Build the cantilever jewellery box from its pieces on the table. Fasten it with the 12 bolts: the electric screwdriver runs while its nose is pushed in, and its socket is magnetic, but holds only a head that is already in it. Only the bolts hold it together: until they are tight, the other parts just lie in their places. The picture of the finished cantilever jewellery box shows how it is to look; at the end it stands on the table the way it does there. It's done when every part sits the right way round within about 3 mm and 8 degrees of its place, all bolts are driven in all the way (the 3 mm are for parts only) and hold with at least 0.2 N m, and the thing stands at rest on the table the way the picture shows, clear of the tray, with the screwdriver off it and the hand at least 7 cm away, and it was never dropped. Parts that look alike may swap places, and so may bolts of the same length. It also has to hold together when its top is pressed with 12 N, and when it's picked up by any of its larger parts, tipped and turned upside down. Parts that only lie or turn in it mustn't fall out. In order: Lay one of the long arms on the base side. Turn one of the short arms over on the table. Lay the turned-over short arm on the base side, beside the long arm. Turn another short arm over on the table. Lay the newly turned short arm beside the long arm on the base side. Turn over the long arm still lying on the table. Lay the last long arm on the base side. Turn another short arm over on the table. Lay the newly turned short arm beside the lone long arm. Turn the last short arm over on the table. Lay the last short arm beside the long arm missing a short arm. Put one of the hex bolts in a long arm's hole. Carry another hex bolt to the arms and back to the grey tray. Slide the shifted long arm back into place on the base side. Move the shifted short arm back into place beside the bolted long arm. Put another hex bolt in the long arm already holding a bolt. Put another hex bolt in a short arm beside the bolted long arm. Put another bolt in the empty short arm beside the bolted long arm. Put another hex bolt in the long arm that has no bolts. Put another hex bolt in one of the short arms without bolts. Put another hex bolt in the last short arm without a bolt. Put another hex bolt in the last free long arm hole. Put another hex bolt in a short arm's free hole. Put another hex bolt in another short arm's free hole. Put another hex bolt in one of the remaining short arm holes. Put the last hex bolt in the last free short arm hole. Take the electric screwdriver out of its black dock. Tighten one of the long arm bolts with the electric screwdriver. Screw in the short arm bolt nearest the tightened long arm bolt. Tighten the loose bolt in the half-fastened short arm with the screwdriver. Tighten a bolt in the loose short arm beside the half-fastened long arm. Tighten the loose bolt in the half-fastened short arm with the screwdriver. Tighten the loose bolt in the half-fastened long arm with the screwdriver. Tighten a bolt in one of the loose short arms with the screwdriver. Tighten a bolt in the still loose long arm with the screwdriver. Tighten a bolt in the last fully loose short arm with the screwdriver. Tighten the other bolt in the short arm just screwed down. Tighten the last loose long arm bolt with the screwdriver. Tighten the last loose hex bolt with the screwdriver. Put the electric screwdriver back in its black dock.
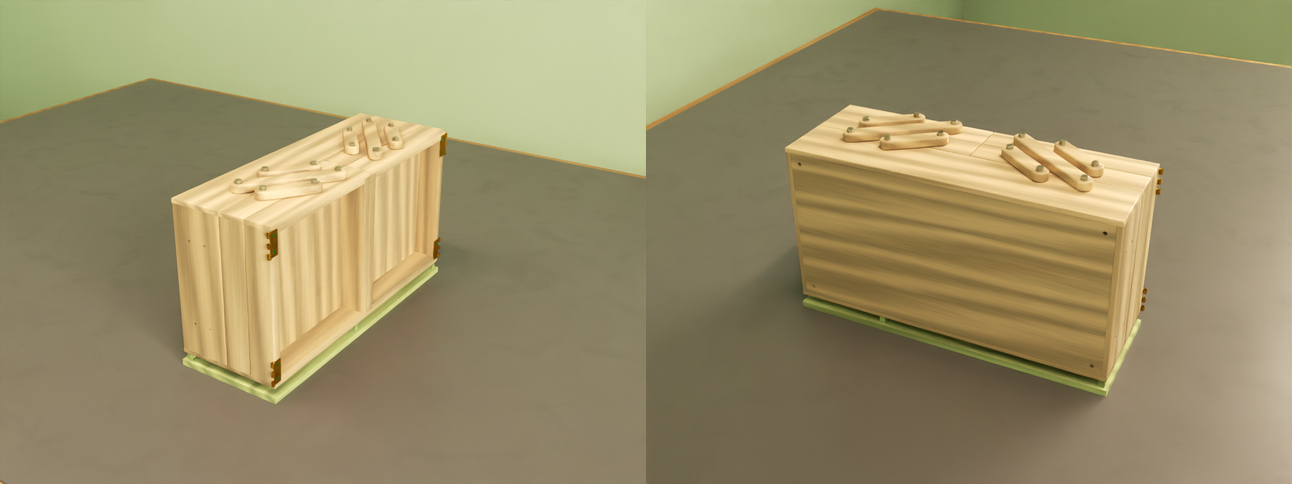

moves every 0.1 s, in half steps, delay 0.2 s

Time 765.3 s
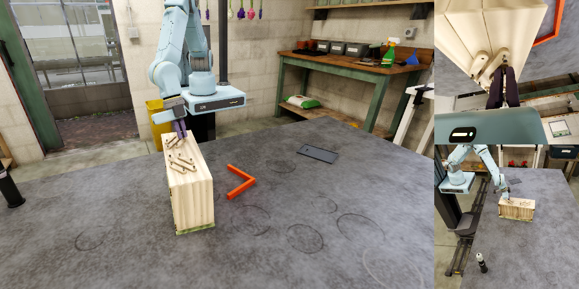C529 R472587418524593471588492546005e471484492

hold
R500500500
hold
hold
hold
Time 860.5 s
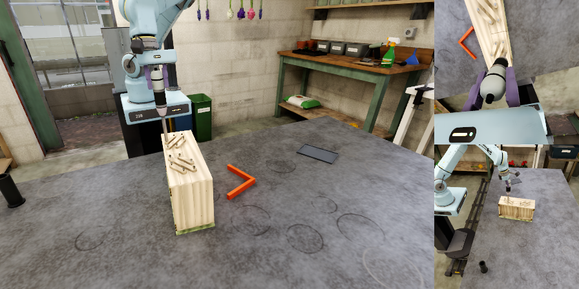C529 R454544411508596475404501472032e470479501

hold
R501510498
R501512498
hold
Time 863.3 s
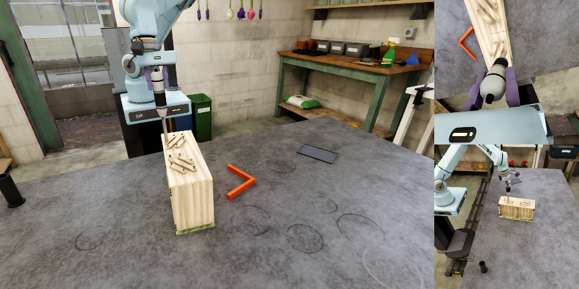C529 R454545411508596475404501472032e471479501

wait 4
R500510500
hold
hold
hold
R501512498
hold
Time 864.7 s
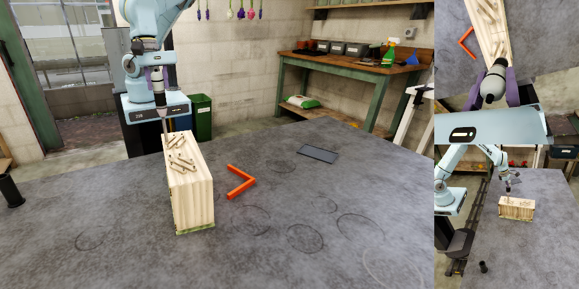C529 R454545411508596475404501472032e467476501

hold
hold
hold
hold
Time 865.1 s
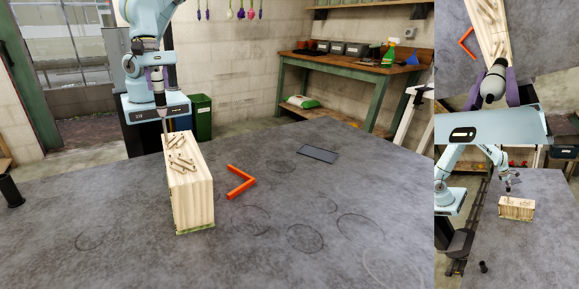C529 R454545411508596475404501472032e465474501

hold
hold
R500506500
R500496500
R500486500
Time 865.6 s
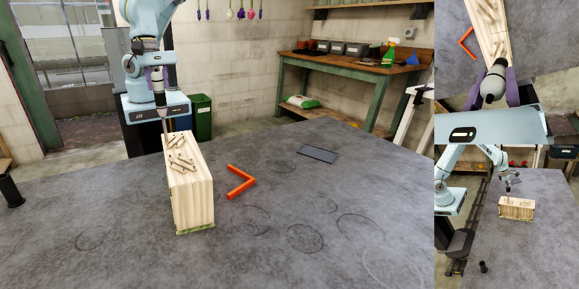C529 R454545411508596475404501472032e465474501

R499480502
R507474504
R521478506
R537490510
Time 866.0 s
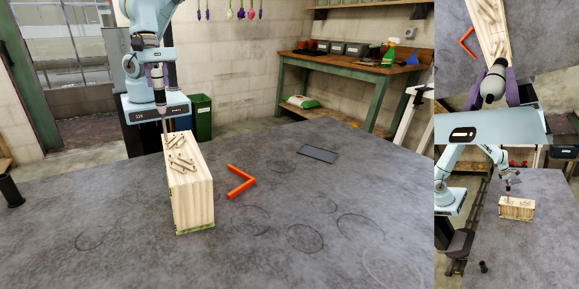C529 R455541411507597475404500472032e465473502

R549498514
R545498512
R536498509
R521498506
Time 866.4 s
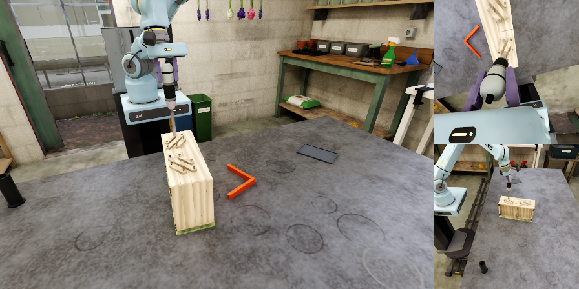C529 R464540414507597475404500472032e469474506

R512498504
R506498501
hold
hold
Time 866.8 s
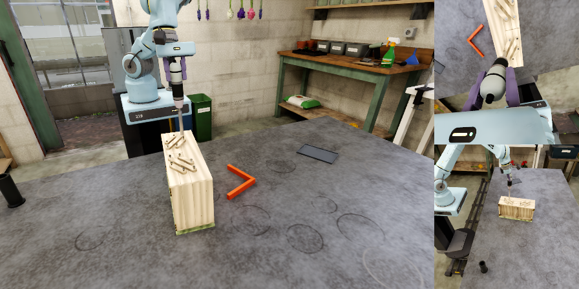C529 R467540414507597475404500472032e470475507

hold
R500500500
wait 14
R502502501
R502508501
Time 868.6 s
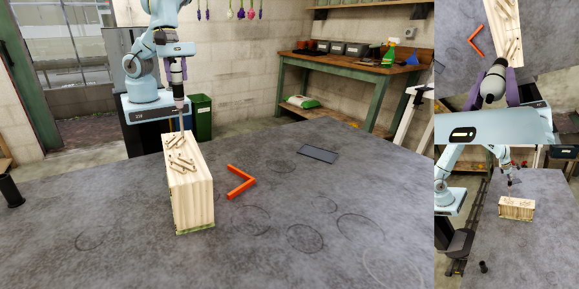C529 R467540414507597475404500472032e470475507

R502508501
R500504500
R500504500
R500506500
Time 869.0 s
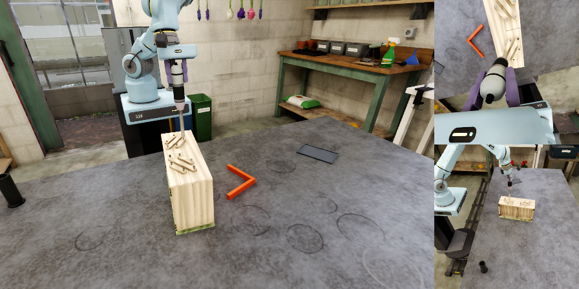C529 R468542414507597475404500472032e470476507

R500506500
R499504502
R500508500
R500508500
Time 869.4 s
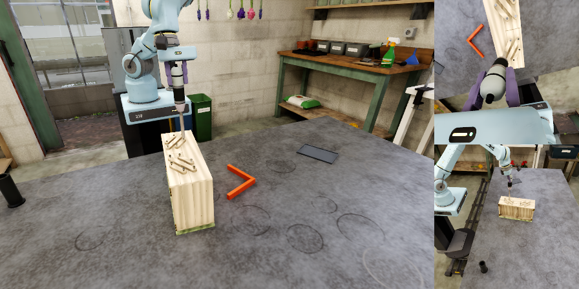C529 R468543414508596475404500472032e471476507

R500508500
R500508500
R502510501
hold
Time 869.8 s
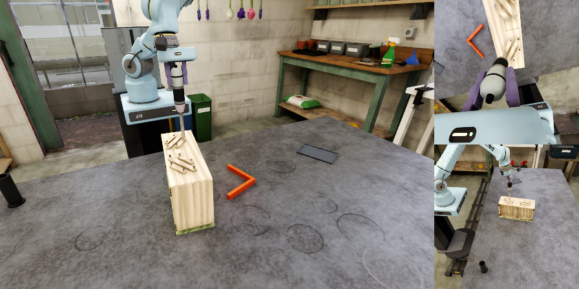C529 R468543414508596475404501472032e471476507

hold
R500510500
hold
hold
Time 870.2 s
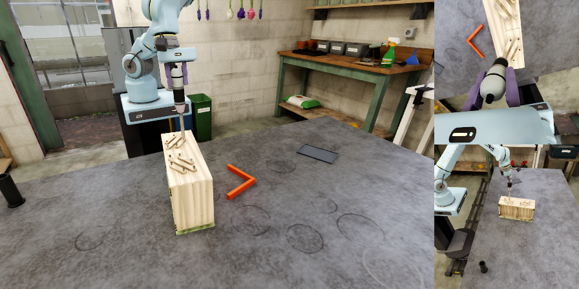C529 R468544415508596475404500472032e471476507

R502510501
hold
hold
hold
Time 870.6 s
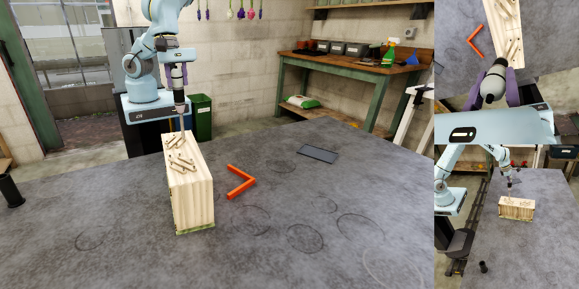C529 R467544415508596474404500472032e471476507

R502512501
hold
hold
hold
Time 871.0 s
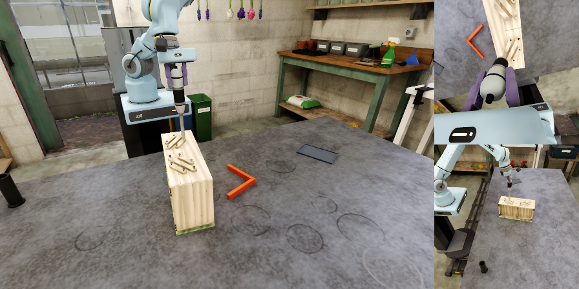C529 R467544415508596474404500472032e471476507

hold
hold
hold
hold
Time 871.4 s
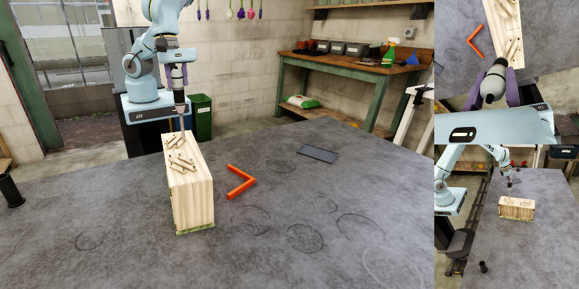C529 R468544415508596474404500472032e471476507

hold
R503512499
hold
hold
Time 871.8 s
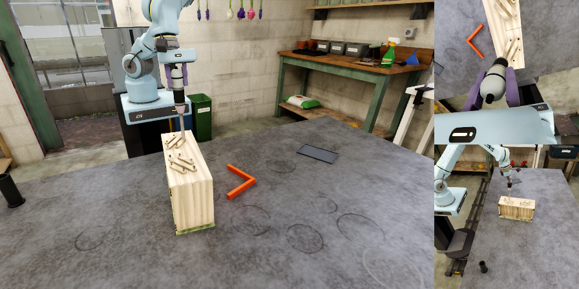C529 R468544415508596474404500472032e471476507

hold
hold
hold
R500512500
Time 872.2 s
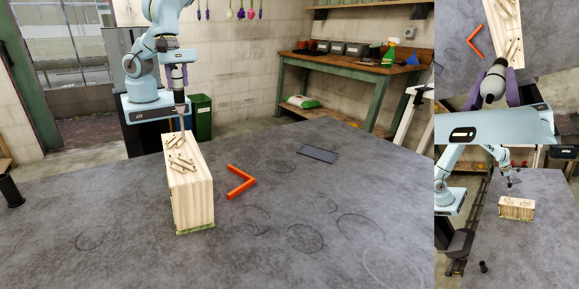C529 R468545415508596475404500472032e471477507

hold
hold
hold
hold
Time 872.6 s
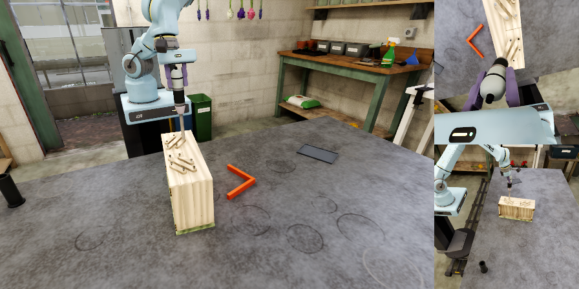C529 R467545415508596475404501472032e471476507

hold
R502512501
hold
hold
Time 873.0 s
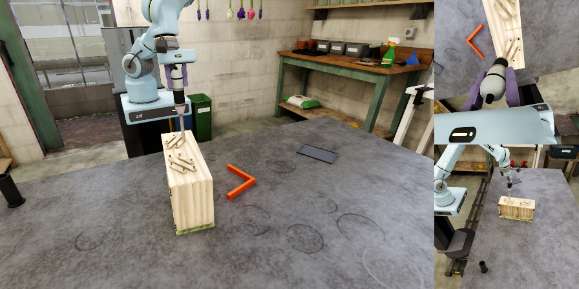C529 R467545415508596474404501472032e471476507

hold
hold
hold
hold
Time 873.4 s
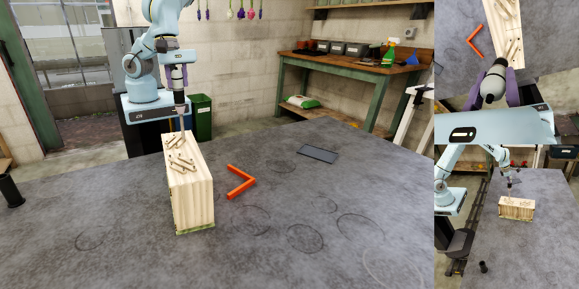C529 R468545415508596474404500472032e471477507

R502512501
hold
hold
hold
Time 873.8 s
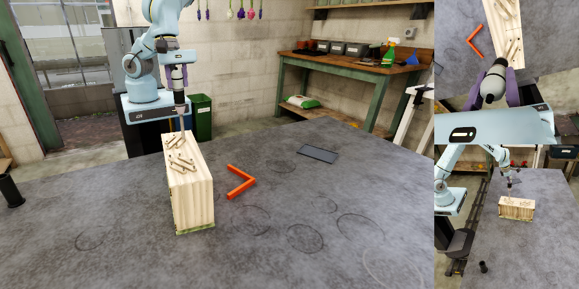C529 R468545415508596474404500472032e471477507

hold
R500512500
hold
hold
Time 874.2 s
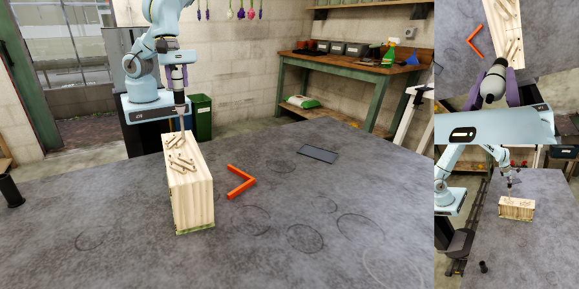C529 R468545415508596474404500470032e471477507

hold
R503512499
Re491494495
hold
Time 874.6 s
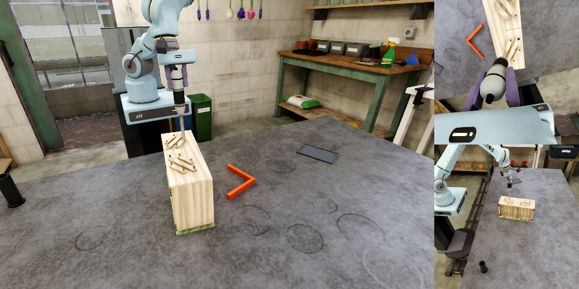C529 R468545415508596474404500471032e471477506

hold
hold
R502512501
hold
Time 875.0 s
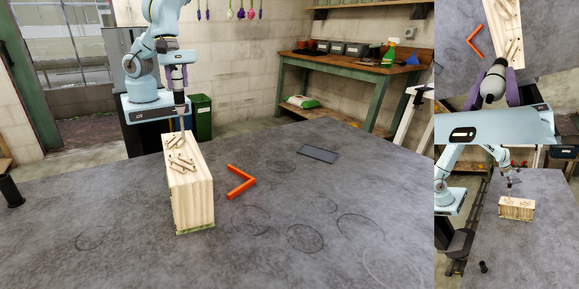C529 R468545415508596475404500472032e469475506

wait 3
R502502501
R502490501
R501478498
R498472495
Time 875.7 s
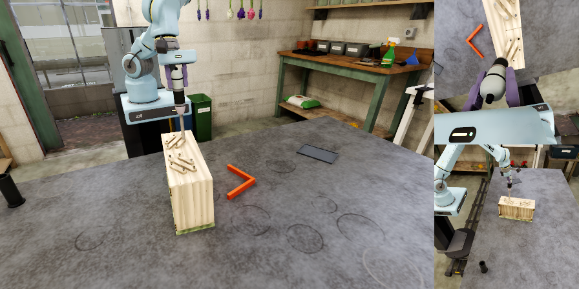C529 R468544415508596475404500472032e469475507

R490478477
R482494457
R483502453
R487500464
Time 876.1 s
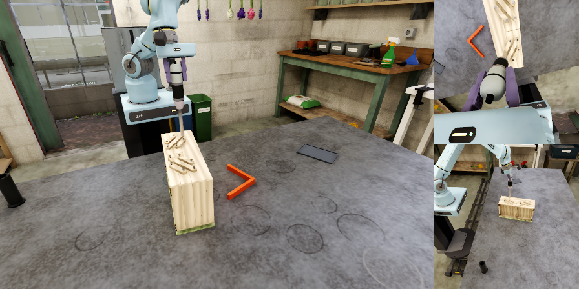C529 R466540411507597475404500472032e468475502

R491498478
R494498486
hold
R500498500
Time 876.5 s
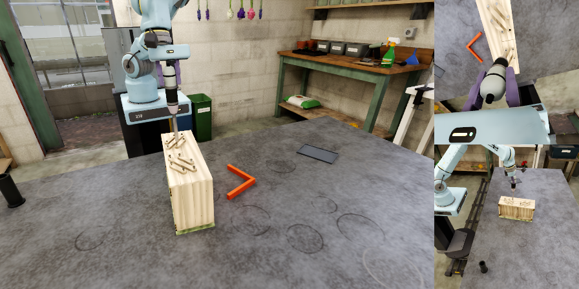C529 R464541404507597475404500472032e467478497

hold
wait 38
R500504500
R500508500
R500508500
